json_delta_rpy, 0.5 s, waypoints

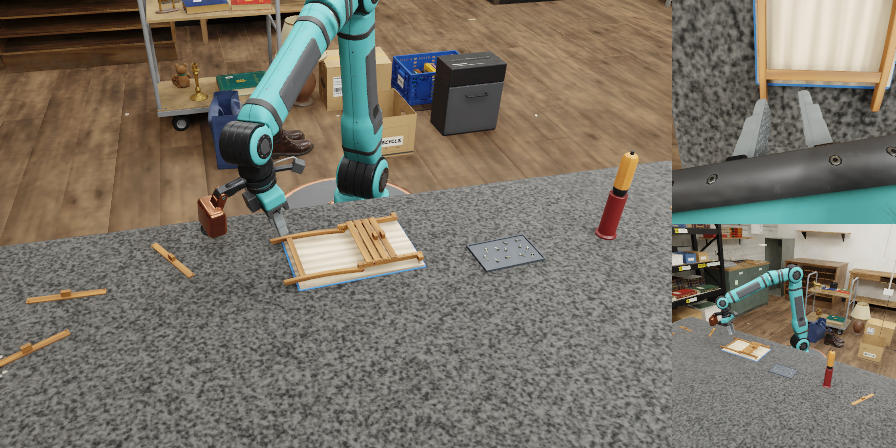R 406 -463 77, 1 25 -97, 100 -3 0, 30. Base. Camera 1378 -929 855, -69 43 -58, 53 85 0

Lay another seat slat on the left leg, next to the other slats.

{"arm": {"position": {"x": -59.5, "y": -114.6, "z": -3.6}, "rotation": {"roll": 0.0, "pitch": 0.2, "yaw": 7.7}}}
